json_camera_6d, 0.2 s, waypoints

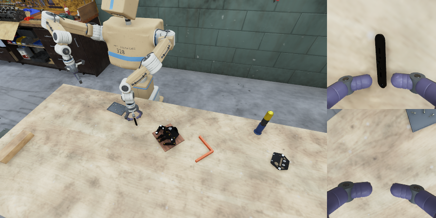R -587 -192 1117, 5 68 73, 61 56 -56, 21, tips 0 -19 130, 0 19 131. L -211 76 1165, 4 68 73, -94 28 -21, 22, tips 0 20 130, 0 -19 130. Base. Camera 916, -5 -68 -73
{"right": {"position": [-0.587, -0.192, 1.117], "rotation": [0.792, -0.473, 0.386, 0.609, 0.564, -0.558], "gripper": 0.021, "thumb": [0.000, -0.019, 0.130], "index": [0.000, 0.019, 0.131]}, "left": {"position": [-0.211, 0.076, 1.165], "rotation": [0.345, 0.679, -0.647, -0.938, 0.280, -0.206], "gripper": 0.022, "thumb": [0.000, 0.020, 0.130], "index": [0.000, -0.019, 0.130]}, "base": [0.000, 0.000, 0.000]}

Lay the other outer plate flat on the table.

{"right": {"position": [-0.587, -0.192, 1.117], "rotation": [0.792, -0.473, 0.386, 0.609, 0.564, -0.558], "gripper": 0.022, "thumb": [0.000, -0.020, 0.130], "index": [0.000, 0.018, 0.131]}, "left": {"position": [-0.211, 0.082, 1.174], "rotation": [0.345, 0.680, -0.647, -0.938, 0.280, -0.206], "gripper": 0.022, "thumb": [0.000, 0.020, 0.130], "index": [0.000, -0.019, 0.130]}, "base": [0.000, 0.000, 0.000]}
